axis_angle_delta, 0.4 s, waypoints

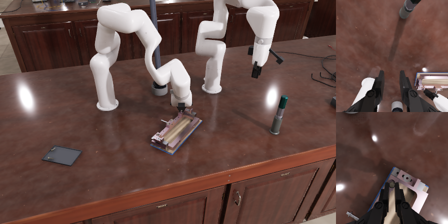R 325 34 85, -46 18 -87, 33 94 2, 11. L 390 395 270, 0 0 -100, 65 -76 0, 30. Camera 1365 -340 839, -78 23 -58, 28 96 0

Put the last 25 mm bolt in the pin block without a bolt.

right position: 0.1 -0.1 -0.3; rotation: -0.07 -0.48 0.87 0.4; gripper: 0.0
left position: 0.0 0.0 0.0; rotation: 0.64 -0.52 -0.56 0.3
